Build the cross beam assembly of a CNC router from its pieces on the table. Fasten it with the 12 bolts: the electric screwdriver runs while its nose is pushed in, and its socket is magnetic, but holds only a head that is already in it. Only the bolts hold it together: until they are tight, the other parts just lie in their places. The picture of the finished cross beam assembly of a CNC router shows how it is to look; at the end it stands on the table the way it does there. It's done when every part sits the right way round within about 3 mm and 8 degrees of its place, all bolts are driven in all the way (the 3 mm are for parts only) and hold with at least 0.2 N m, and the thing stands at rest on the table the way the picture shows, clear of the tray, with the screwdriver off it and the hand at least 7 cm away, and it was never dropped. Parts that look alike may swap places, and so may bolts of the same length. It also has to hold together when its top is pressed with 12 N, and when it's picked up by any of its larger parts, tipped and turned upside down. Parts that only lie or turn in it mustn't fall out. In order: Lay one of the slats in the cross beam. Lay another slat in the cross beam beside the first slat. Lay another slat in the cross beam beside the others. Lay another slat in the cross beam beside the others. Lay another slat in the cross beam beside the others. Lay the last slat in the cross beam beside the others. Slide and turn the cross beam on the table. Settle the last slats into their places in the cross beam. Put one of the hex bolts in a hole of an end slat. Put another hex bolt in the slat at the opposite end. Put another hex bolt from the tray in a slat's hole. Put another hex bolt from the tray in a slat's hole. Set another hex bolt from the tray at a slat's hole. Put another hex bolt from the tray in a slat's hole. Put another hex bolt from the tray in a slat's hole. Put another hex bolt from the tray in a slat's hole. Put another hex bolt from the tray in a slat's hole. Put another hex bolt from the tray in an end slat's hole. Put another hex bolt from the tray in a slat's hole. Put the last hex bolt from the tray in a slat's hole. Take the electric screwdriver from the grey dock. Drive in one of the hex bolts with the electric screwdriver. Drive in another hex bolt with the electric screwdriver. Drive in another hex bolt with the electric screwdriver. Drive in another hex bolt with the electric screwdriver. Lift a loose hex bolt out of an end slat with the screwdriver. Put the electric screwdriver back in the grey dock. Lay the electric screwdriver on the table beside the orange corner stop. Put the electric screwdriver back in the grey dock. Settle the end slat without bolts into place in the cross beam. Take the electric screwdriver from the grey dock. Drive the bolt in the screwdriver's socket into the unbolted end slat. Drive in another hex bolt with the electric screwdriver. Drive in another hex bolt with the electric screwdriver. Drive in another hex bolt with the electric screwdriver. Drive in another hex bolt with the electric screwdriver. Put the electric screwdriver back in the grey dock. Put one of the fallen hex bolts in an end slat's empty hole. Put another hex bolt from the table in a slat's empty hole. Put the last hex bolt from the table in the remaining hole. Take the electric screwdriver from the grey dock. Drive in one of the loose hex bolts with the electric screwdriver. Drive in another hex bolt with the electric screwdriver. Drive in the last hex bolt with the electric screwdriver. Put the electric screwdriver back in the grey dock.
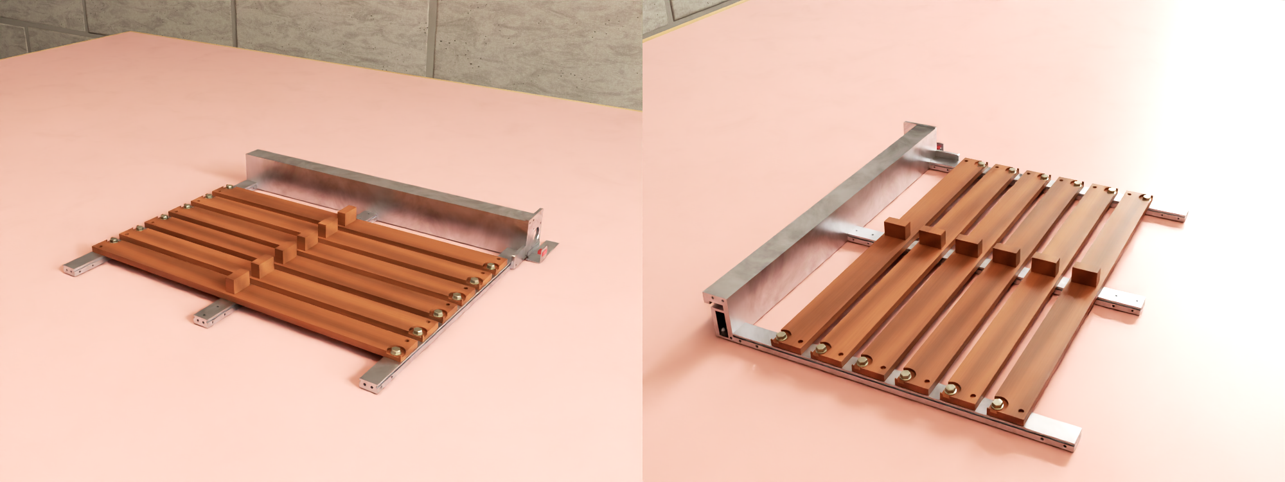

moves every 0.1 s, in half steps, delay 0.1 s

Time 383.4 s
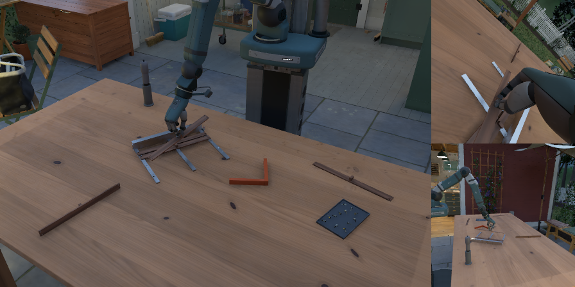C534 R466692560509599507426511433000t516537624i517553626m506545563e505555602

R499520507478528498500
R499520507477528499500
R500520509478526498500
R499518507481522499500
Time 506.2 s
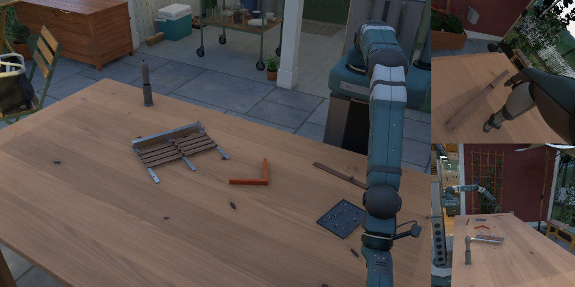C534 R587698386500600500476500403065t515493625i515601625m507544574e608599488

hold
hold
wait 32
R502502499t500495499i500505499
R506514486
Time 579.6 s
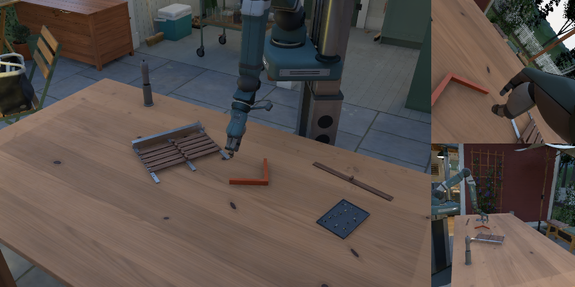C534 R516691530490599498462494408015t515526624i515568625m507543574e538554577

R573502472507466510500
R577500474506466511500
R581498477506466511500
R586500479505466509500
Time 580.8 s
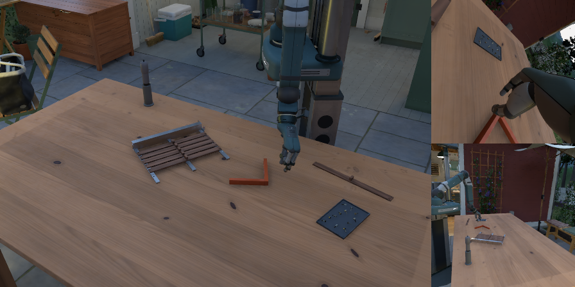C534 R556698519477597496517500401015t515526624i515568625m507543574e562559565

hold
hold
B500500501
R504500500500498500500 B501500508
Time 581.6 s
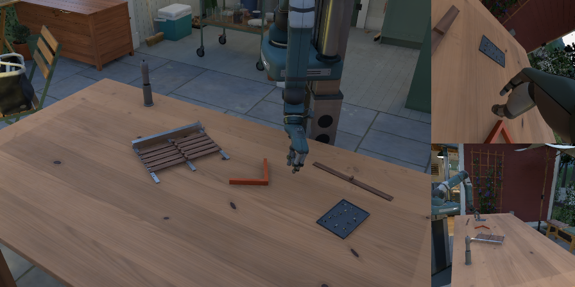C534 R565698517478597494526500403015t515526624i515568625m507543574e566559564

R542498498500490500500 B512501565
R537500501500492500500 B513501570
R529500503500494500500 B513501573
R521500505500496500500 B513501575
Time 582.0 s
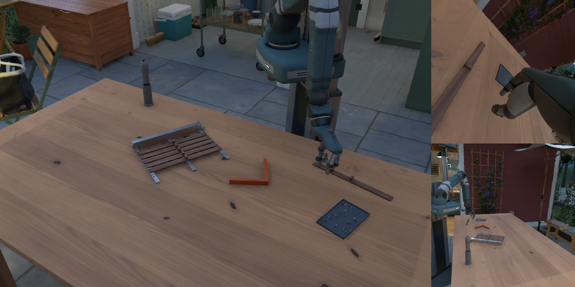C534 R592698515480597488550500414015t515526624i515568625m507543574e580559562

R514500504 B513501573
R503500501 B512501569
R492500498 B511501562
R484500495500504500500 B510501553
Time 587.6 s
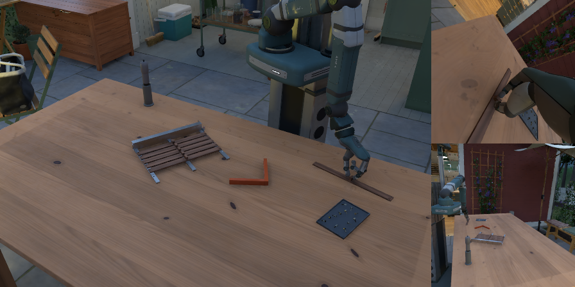C534 R614710519483597483572500431002t516534622i516559623m507543569e595570554

Ri499506502
Rt500494502i499507502
Rt500503501i500498501
Rt500505500
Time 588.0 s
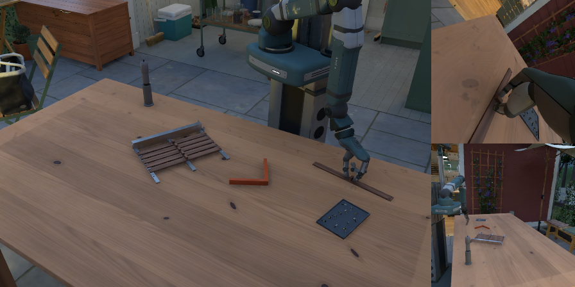C534 R615711519484597482572500431009t515530624i515564625m507543574e595571554

Rt501506500i501495500
Rt500506500i501493500
Ri501493500
Rt500505500i501492499
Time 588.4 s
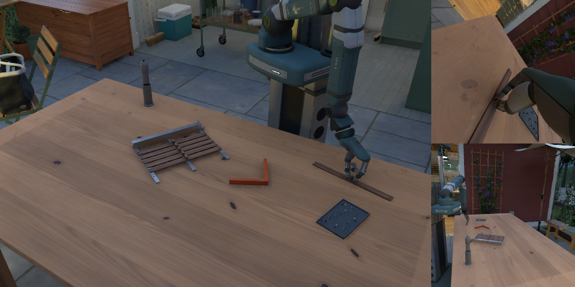C534 R615710519484597482572499431001t515536625i515560627m507543574e595571554

Rt500502499
Rt501505498i502492497m500500499
Rt501508497i502489496m500500497
hold
Ri501491497m500500497
Rm500500497
Rt501508497m500500497
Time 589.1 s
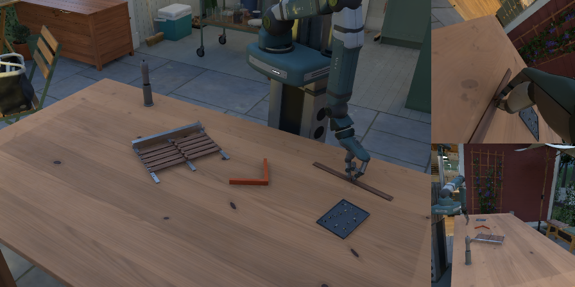C534 R615710519484597482572499431000t515538624i516556626m507544571e595571554

R497500504m500500497
R497496504m500500497
R498492501t501508498m500500497
R500484500m500500497
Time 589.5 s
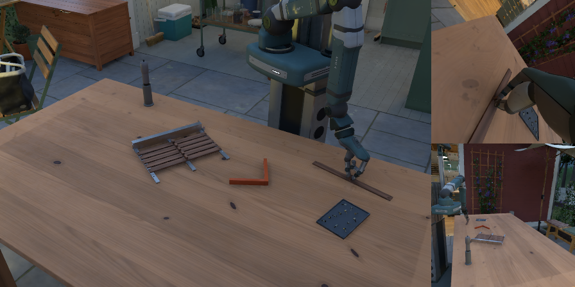C534 R615710520484597482572500431000t515538624i516556626m507544567e595571554

R500476500m500500497
R500468500m500501498
R498462501m500501498
R500460500
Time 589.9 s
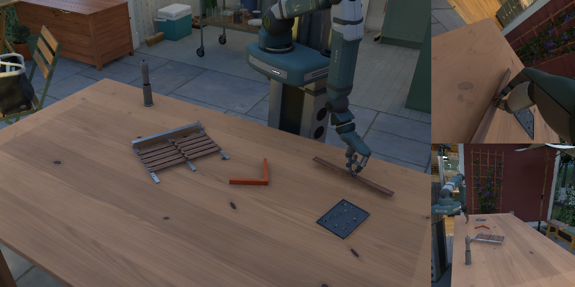C534 R614704520484597482572500431000t515538624i516556626m507544564e594566556

R500464500
R500472500
R502482499
R500490500
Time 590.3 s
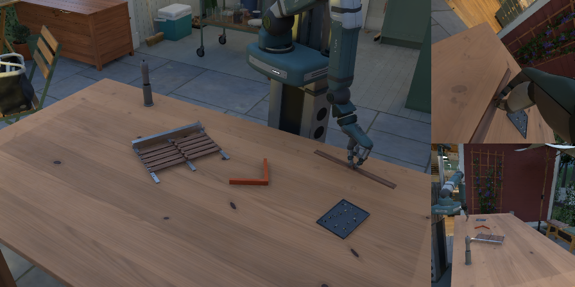C534 R615697519484597482572500431000t515538624i516556626m507545563e592559560

hold
hold
R500500500500500500500
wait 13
R500484500
R497464499
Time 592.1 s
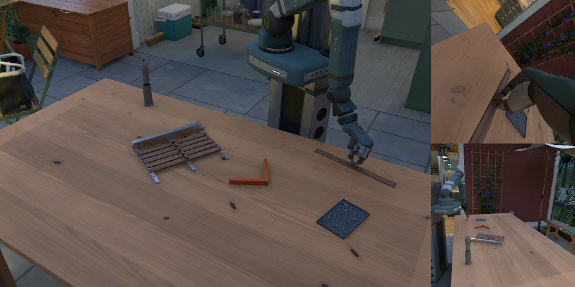C534 R615697519484597482572500431000t515538624i516556626m507545563e592558561

R482452487500506500500
R463450470500512500500
R443466453500518500500
R427486444500522500500
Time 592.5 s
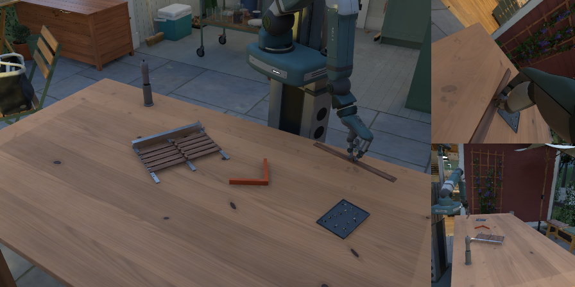C534 R611687516483597483569500428000t515538624i516556626m507545563e586551565

R417496443500524500500
R411498444500524500500
R406498448500524500500
R403500450500526500500
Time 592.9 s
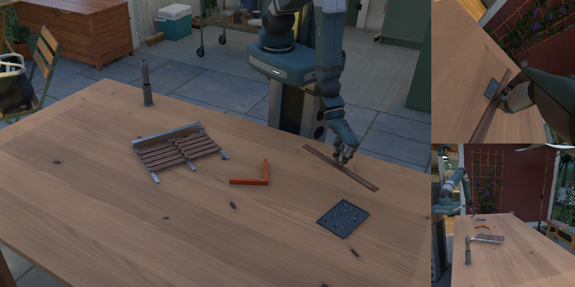C534 R594685505481597487556500417000t515538624i516556626m507545563e577550561

R401502456500524500500
R399500461498524501500
R398500466500524500500
R395500470500524500500
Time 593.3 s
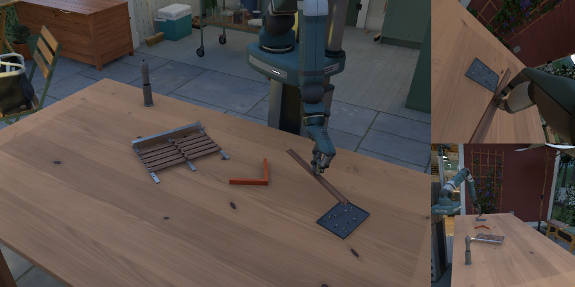C534 R574686495480597491539499408000t515538624i516556626m507545563e566552558

R396500472498524501500
R395500475498522501500
R394498480500522500500
R392498485500524500500
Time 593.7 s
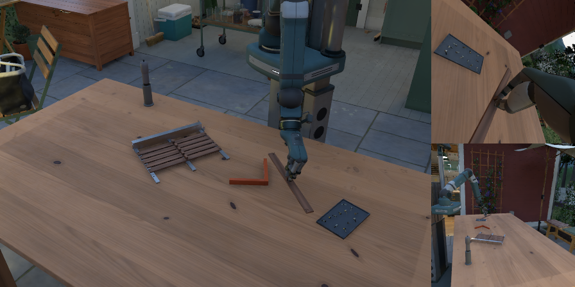C534 R552686489479598494523499403000t515538624i516556626m507545563e555554556

R391498491497524499500
R391500495498522501500
R393500503500522500500
R393500508500522500500
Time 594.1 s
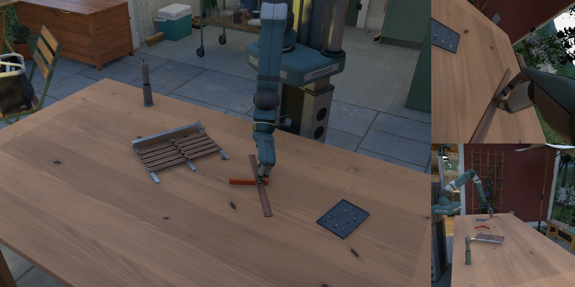C534 R529686486479598497505498400000t515538624i516556626m507545563e544555556

R393498512498522501500
R392496515498522501500
R392496519500522500500
R398496521500520500500
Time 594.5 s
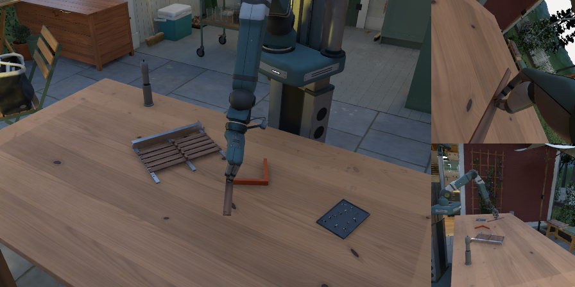C534 R507685488479598500489498401000t515538624i516556626m507545563e533557558

R400498525500520500500
R398500530500520500500
R400500533498520501500
R401502535498520501500
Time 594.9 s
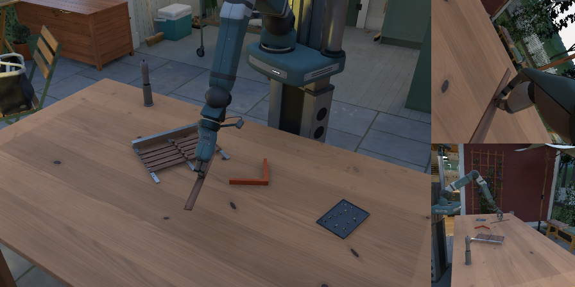C534 R485685493480598504473498404000t515538624i516556626m507545563e523559561

R402502541500520500500t501509497
R404502549500520500500
R406500553500520500500t501508497
R408500556500520500500
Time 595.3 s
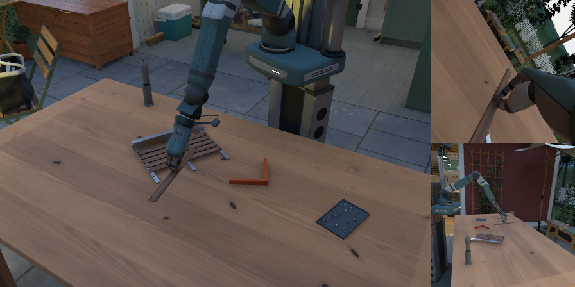C534 R462686503482598506457498410000t515538624i516556626m507545563e511562567

R409500558501518502500
R411500562501518502500
R414500564500518500500
R418500567500518500500
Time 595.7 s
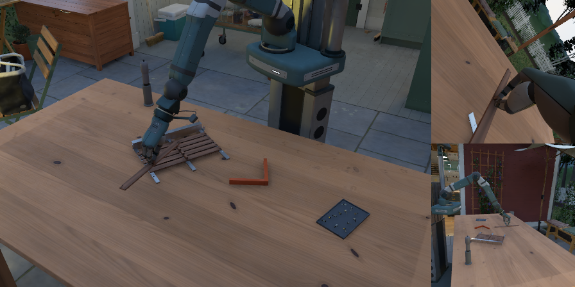C534 R445686514482598509446498416000t515538624i516556626m507545563e505563572

R429508563498516501500
R439518556498514501500
R457532539500510500500
R479544520
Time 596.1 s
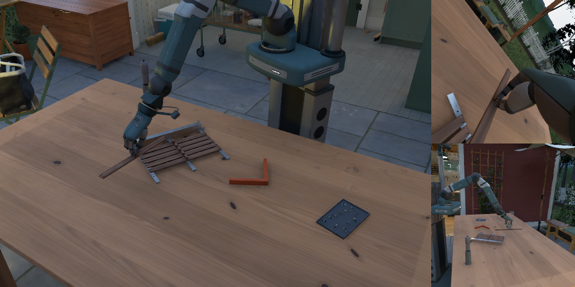C534 R430688527484598511436498423000t515538624i516556626m507545563e498566578

R491534509
R497514504
hold
hold
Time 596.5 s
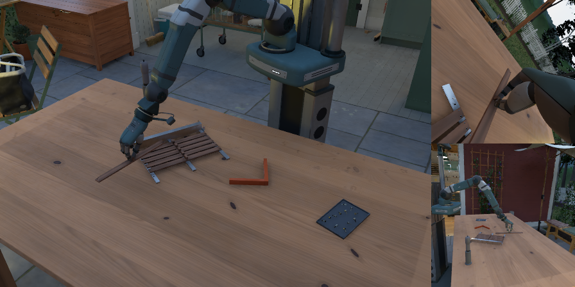C534 R427694530484598511434498425000t515538624i516556626m507545563e495572578

hold
hold
B494500500
B482500500
B469500499
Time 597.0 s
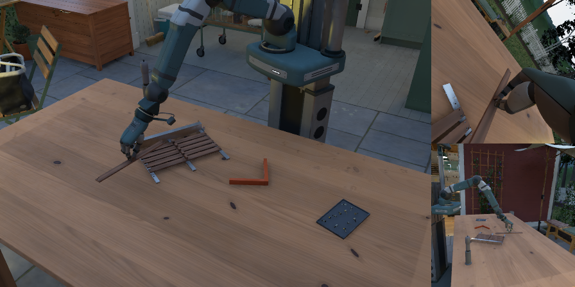C534 R427695530484598511434498425000t515538624i516556626m507545563e495572578

R502494504 B457500499
B448500499
R501500502 B442500499
R502498504498500501500 B439500499
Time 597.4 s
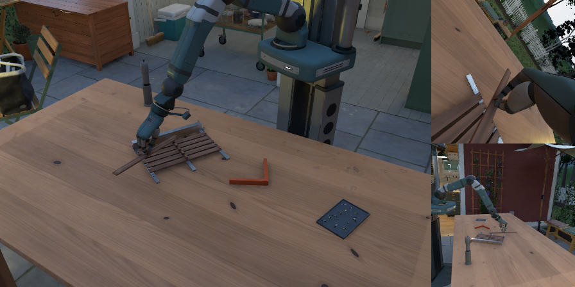C534 R441694540484598511434498425000t515538624i516556626m507545563e510572588

R501498502 B438500499
R500500500500500500500 B441500499
R501500497 B447500500
B456500500
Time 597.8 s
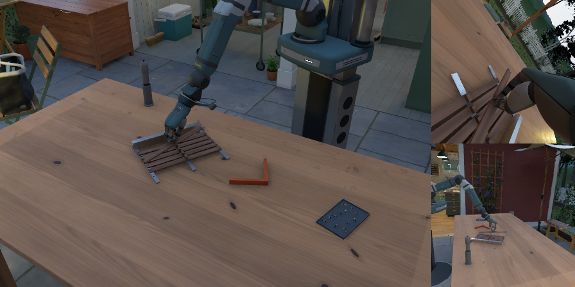C534 R463694556483598511434497425000t515538624i516556626m507545563e531572604

B468500500
B481500500
B493500501
R501504493 B499500506
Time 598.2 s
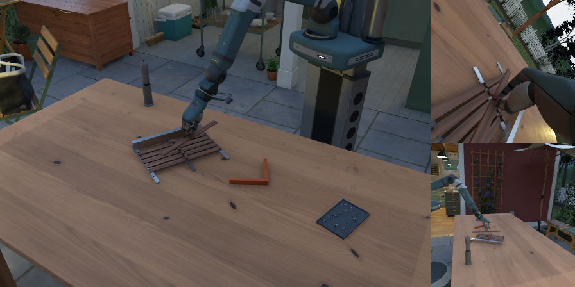C534 R476694565483598511434497425000t515538624i516556626m507545563e543572612

R509502484500496500500 B501500515
R522498472500494500500 B501500525
R528498467500492500500 B500500534
R529500466500492500500 B500500541
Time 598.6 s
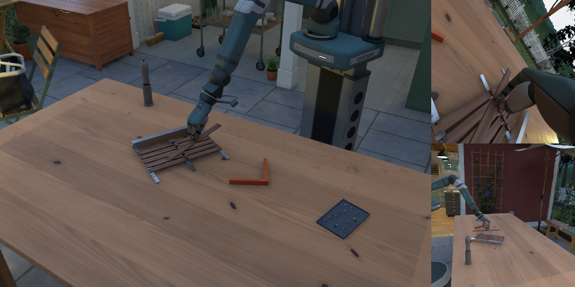C534 R482694556483598510439497421000t515538624i516556626m507545563e547572608

R532500467500492500500 B500500549
R530500468500492500500 B500500556
R532500471500494500500 B500500562
R531498477500494500500 B500500567
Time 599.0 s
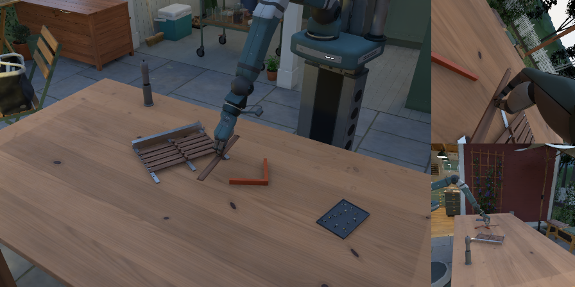C534 R506694530481598506457498410000t515538624i516556626m507545563e559572595

R528498480500494500500 B500500573
R525500484500496500500 B500500576
R523500488499496498500 B500500579
R519500492 B500500581
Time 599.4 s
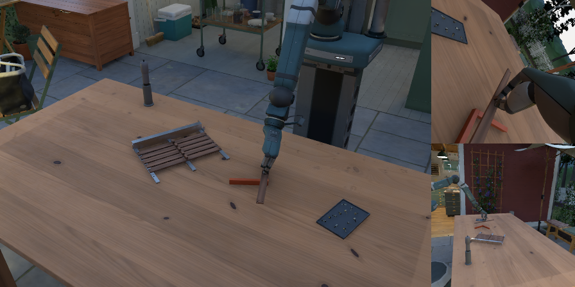C534 R545694506481598501481498402000t515538624i516556626m507545563e579572582

R515500494500498500500 B500500582
R510500497500498500500 B500500582
B500500580
R496498502 B500500578
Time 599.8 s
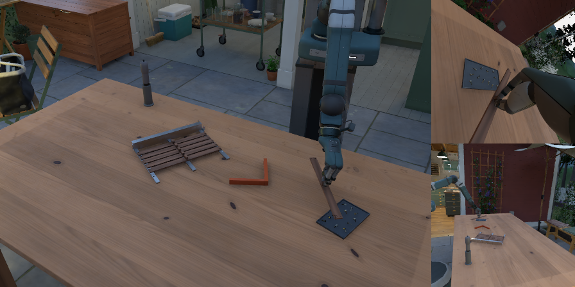C534 R589694492481598496507498400000t515538624i516556626m507545563e602572574

R492498502 B500500575
R487500500500502500500 B500500570
R479500500500504500500 B500500565
R475500500500504500500 B501500559
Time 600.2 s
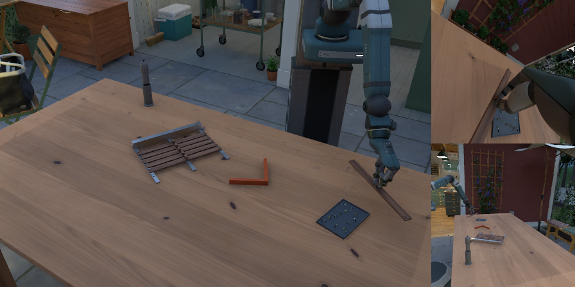C534 R628694490482598492529498404000t515538624i516555626m507545563e622572573

R470500498500504500500 B501500552
R466500496500506500500 B500500545
R463500495500506500500 B499500538
R460498494500506500500 B500500529
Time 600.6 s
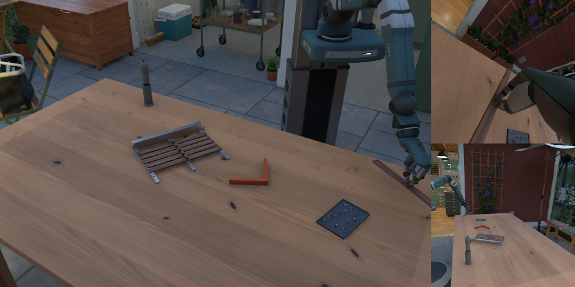C534 R650694492483598490541498409000t515538624i516555626m507545563e634572574

R455500492500508500500 B500500520
R451500490500508500500 B500500511
R452500492500508500500 B502500504
R455498492498508501500 B510500500
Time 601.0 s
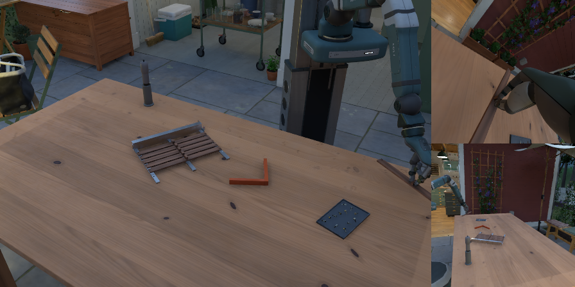C534 R652694493483598490542498409000t515538624i516555626m507545563e636572574

R468502492500506500500 B522500499
R480504493 B534500500
B544500500
B552500500
